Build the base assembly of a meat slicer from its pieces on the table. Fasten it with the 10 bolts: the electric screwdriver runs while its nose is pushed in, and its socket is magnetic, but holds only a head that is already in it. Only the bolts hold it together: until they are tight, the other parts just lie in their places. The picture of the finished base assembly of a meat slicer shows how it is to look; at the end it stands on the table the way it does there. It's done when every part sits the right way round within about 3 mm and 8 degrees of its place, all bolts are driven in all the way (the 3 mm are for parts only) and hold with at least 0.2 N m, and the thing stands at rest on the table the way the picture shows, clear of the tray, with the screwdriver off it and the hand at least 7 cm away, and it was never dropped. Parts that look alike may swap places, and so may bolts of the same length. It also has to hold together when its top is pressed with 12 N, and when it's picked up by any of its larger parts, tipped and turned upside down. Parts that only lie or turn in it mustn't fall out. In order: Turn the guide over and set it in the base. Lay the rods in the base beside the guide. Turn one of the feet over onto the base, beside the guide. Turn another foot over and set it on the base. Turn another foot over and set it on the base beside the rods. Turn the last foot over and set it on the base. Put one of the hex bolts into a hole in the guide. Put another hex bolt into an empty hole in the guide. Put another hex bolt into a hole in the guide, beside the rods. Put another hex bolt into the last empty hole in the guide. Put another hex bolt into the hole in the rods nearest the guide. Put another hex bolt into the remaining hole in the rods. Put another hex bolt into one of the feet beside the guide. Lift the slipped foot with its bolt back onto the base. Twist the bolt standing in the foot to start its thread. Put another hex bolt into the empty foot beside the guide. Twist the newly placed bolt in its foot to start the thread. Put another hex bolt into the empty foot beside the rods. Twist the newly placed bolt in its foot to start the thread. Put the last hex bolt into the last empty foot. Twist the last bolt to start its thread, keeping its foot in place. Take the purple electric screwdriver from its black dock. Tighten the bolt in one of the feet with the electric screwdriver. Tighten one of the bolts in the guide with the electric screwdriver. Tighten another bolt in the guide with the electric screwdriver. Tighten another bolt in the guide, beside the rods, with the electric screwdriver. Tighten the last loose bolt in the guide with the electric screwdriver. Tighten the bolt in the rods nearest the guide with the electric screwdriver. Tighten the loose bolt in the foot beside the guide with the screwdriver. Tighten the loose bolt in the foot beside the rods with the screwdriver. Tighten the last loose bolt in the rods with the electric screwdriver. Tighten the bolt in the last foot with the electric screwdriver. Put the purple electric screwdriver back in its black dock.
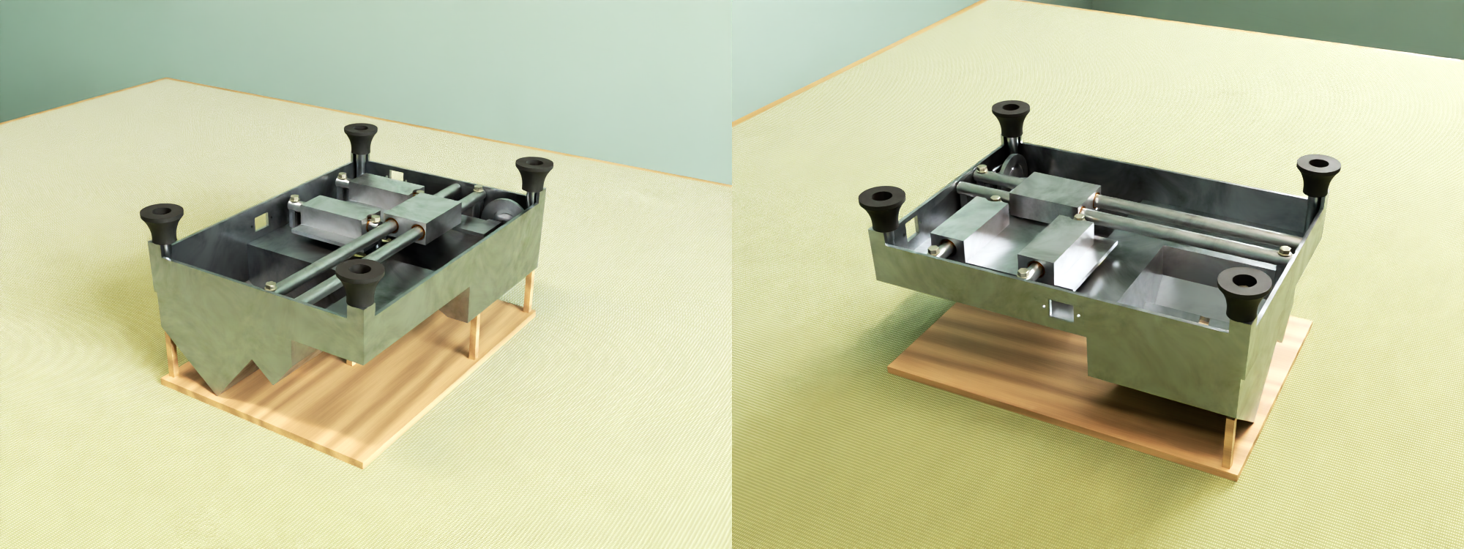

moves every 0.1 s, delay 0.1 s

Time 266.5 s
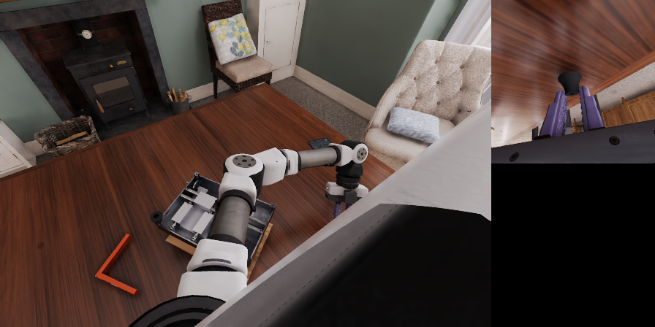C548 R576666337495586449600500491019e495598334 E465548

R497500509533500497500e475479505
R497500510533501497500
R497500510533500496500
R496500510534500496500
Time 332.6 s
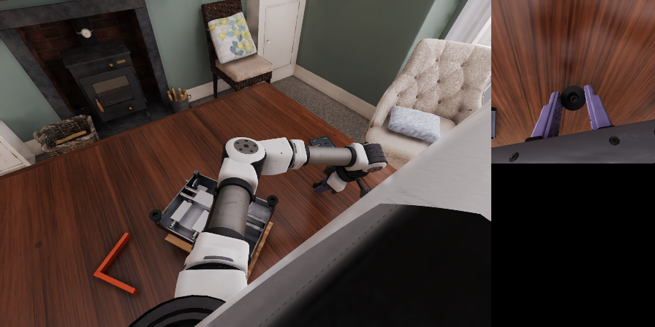C548 R563663371470593522442500419031e494591336 E465548

R454485498491496488500
R453485498491496487500
R454485498491495487500
R454487498491495487500
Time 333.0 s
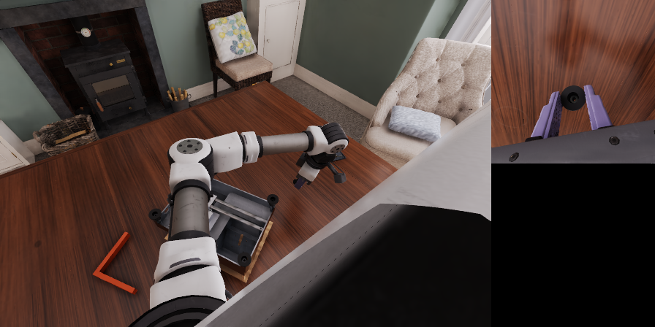C548 R543655370487599508447500415031e466591332 E465548

R453486498491496487500
R453485498491496486500
R453484498492495486500e452511470
R454484498493495487500
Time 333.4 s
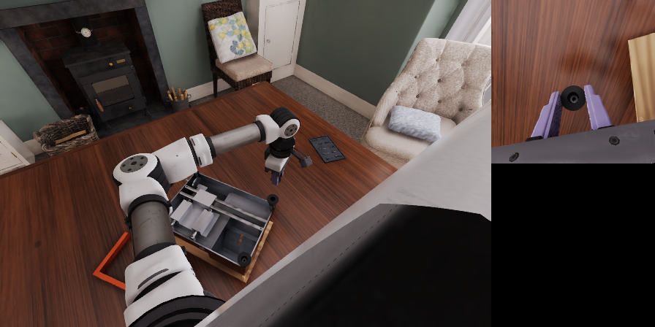C548 R523649369508600496453500412031e443595320 E465548

R454484499493496487500
R453485500492496486500
R453485500493496486500
R453486500493496486500
